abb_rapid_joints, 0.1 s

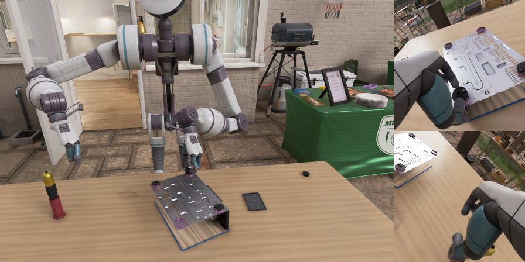R joints 2 72 -2 122 66 -54 7, 521 -402 235, 0 0 -100, 90 43 0, 29, tips 24 24 133, 25 92 135, 9 55 92. L joints 18 25 -40 128 -7 -96 68, 499 68 130, 8 -13 -99, -93 -38 -2, 14, tips 24 -33 134, 26 -80 135, 9 -55 86. Torso joints 559. Base. Camera 1485 -25 782, -90 12 -42, 13 99 -1
T_ROB_R: MoveAbsJ [1.8,72.3,-2.2,121.6,65.9,-54.2,6.6], vmax, fine, tool0;
T_ROB_R: g_MoveTo 28.8;
T_ROB_R: Set_thumb [24.5,24.1,133.4];
T_ROB_R: Set_index [24.6,92.1,135.0];
T_ROB_R: Set_middle [8.7,54.6,92.4];
T_ROB_L: MoveAbsJ [18.1,24.7,-39.9,128.4,-7.0,-95.9,68.1], vmax, fine, tool0;
T_ROB_L: g_MoveTo 14.4;
T_ROB_L: Set_thumb [23.7,-32.5,133.7];
T_ROB_L: Set_index [25.9,-79.8,135.4];
T_ROB_L: Set_middle [9.0,-54.8,86.2];
Set_torso [558.8];
Set_base [0.0,0.0,0.0];

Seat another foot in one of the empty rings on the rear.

T_ROB_R: MoveAbsJ [1.8,72.3,-2.3,121.6,65.9,-54.3,6.6], vmax, fine, tool0;
T_ROB_R: g_MoveTo 28.9;
T_ROB_R: Set_thumb [24.5,24.2,133.4];
T_ROB_R: Set_index [24.3,91.8,134.9];
T_ROB_R: Set_middle [8.7,54.7,92.5];
T_ROB_L: MoveAbsJ [17.3,24.9,-39.7,128.3,-7.1,-94.6,68.7], vmax, fine, tool0;
T_ROB_L: g_MoveTo 13.0;
T_ROB_L: Set_thumb [23.7,-32.5,133.0];
T_ROB_L: Set_index [26.0,-78.1,134.8];
T_ROB_L: Set_middle [9.0,-54.8,86.8];
Set_base [0.1,0.0,0.0];
